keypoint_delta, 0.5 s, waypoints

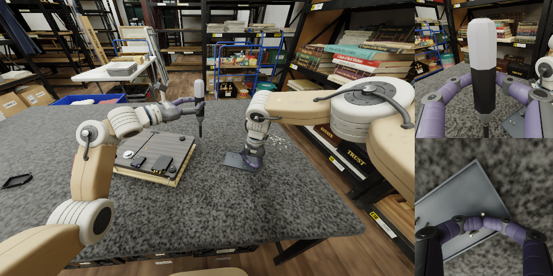R 190 485 398, 7 100 4, 62 -1 -79, 0, tips 0 -8 130, 0 5 130. L -33 211 456, 77 4 63, 63 -1 -77, 25, tips 0 21 145, 0 -21 146. Base. Head -4 39. Camera 1251, 0 63 77, 100 0 0

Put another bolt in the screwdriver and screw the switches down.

R500481500499501499499501499t500502499i500496498 L500500500490499511509499488t500471487i500545471 B500500500 E499500
